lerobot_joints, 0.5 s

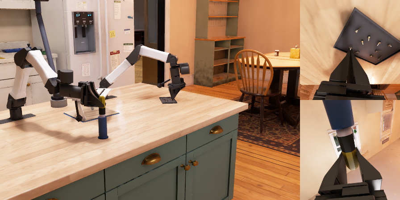R joints 7 28 103 -35 62 -3, 634 -152 156, 82 57 -9, -57 82 -1, 28. L joints -33 48 57 67 96 36, 456 553 27, 6 17 -98, -94 35 0, 1. Camera 1772 -1031 548, -67 70 -25, 72 69 0
{"right_j1.pos": 7.0, "right_j2.pos": 27.7, "right_j3.pos": 103.0, "right_j4.pos": -34.6, "right_j5.pos": 62.3, "right_j6.pos": -3.2, "right_grip.pos": 37, "left_j1.pos": -33.3, "left_j2.pos": 48.3, "left_j3.pos": 56.6, "left_j4.pos": 66.7, "left_j5.pos": 96.4, "left_j6.pos": 36.0, "left_grip.pos": 2}

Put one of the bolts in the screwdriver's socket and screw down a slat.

{"right_j1.pos": 7.0, "right_j2.pos": 27.6, "right_j3.pos": 101.8, "right_j4.pos": -32.1, "right_j5.pos": 62.4, "right_j6.pos": -3.3, "right_grip.pos": 23, "left_j1.pos": -32.9, "left_j2.pos": 43.2, "left_j3.pos": 63.2, "left_j4.pos": 70.6, "left_j5.pos": 91.2, "left_j6.pos": 38.5, "left_grip.pos": 0}
